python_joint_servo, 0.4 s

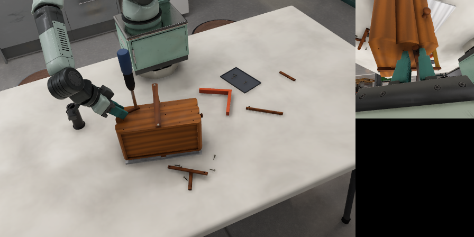R joints 66 62 45 86 -14 69 -123, 412 -254 173, -9 57 -82, -99 -16 0, 20. Camera 1240 -337 920, -67 22 -70, 39 92 -8
arm.servo_j([1.153, 1.086, 0.785, 1.495, -0.245, 1.200, -2.149])
arm.gripper.move(0.020)

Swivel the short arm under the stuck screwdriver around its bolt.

arm.servo_j([1.102, 1.115, 0.789, 1.423, -0.289, 1.289, -2.219])
